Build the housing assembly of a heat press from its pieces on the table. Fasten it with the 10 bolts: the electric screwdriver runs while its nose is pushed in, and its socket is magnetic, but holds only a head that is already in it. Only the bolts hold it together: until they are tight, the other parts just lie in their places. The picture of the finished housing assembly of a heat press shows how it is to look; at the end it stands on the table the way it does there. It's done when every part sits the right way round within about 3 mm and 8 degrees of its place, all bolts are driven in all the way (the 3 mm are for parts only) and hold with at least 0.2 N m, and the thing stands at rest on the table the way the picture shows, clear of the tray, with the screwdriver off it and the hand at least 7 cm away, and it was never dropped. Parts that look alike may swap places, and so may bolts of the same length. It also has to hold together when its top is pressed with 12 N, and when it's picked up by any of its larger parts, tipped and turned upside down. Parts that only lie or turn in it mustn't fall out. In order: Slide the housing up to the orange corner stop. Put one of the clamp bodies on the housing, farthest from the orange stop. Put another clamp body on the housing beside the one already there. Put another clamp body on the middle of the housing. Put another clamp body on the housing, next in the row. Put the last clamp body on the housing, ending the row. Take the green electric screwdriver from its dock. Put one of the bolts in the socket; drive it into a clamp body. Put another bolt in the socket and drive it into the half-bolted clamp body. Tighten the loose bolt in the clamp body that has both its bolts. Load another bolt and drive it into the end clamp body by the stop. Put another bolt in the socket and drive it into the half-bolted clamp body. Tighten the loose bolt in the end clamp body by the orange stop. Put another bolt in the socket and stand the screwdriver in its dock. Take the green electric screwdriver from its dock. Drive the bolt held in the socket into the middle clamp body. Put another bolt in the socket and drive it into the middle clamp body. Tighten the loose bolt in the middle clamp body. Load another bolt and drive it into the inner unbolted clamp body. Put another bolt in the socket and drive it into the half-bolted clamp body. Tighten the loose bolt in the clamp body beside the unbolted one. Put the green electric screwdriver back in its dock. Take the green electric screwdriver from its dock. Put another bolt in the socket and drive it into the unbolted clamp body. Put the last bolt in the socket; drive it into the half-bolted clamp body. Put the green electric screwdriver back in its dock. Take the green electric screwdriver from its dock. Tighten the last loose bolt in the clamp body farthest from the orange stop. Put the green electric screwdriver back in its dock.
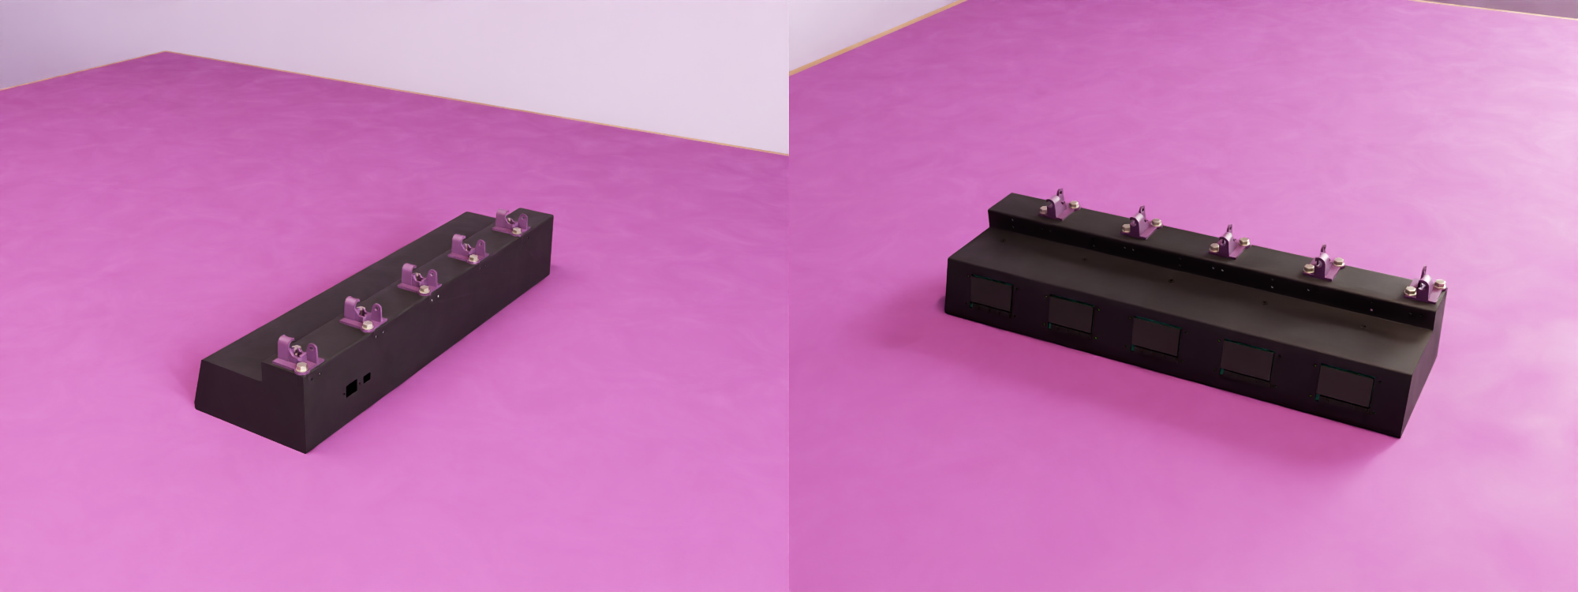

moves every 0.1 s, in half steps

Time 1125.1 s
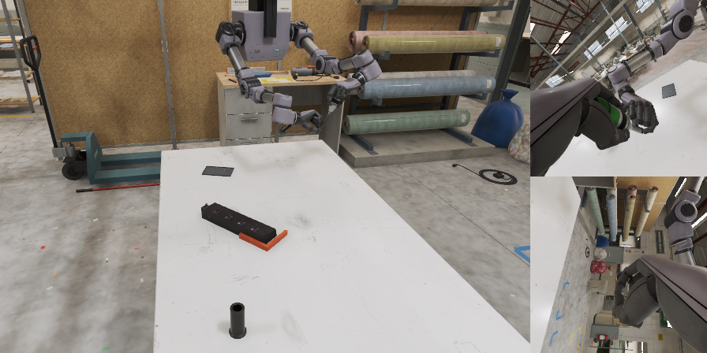C527 R570648656584551482534476591000t515541608i521550609m505543569r489541561l473538555e486612710 L582617662464593487585538536028t514475624i522433625m505432625r488457556l472460551e583588744

R484530491r500500501 Li500516495m499516493
R485526492 Li500516495m499516493
R487522494 Li500516495m499516493
R493514496 Li500516495m499516493
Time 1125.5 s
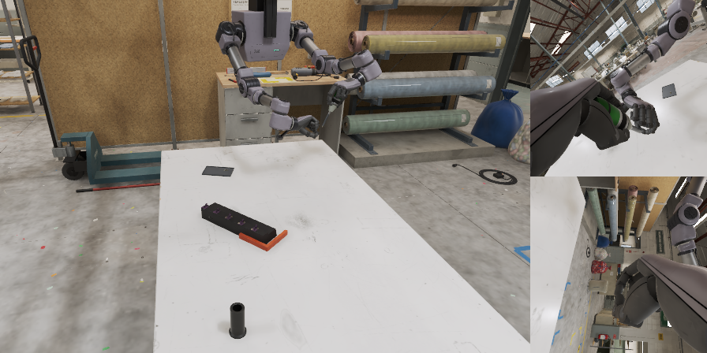C527 R567654654584551482534476591000t515541608i521550609m505543570r489541562l473538556e485611708 L582617662464592487585538536028t514475624i522433625m505432625r488457556l472460551e583588744

R497508497 Li500516495m499516493
Li500516495m499516493
Li500516495m499516493
Li500516495m499516493
Li500516495m499516493
Li500516495m499516493
Li500516495m499516493
Li500516495m499516493
